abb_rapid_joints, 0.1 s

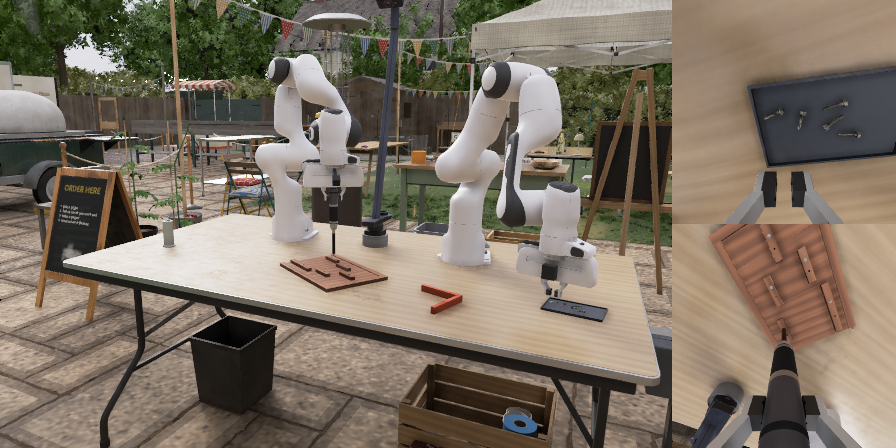R joints 26 -17 28 151 11 44 12, 305 -29 234, 0 1 -100, 54 -84 -1, 30. L joints -59 22 14 141 -17 18 -46, 410 675 49, 0 0 -100, 28 96 0, 12. Camera 1811 738 511, -87 -44 -21, -45 89 0
T_ROB_R: MoveAbsJ [26.4,-16.8,27.7,150.9,11.5,44.4,12.3], vmax, fine, tool0;
T_ROB_R: g_MoveTo 29.7;
T_ROB_L: MoveAbsJ [-59.0,22.0,14.2,141.2,-16.9,18.3,-45.8], vmax, fine, tool0;
T_ROB_L: g_MoveTo 11.7;

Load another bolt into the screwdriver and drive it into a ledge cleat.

T_ROB_R: MoveAbsJ [26.3,-16.9,27.9,150.9,11.1,44.5,12.6], vmax, fine, tool0;
T_ROB_R: g_MoveTo 0.0;
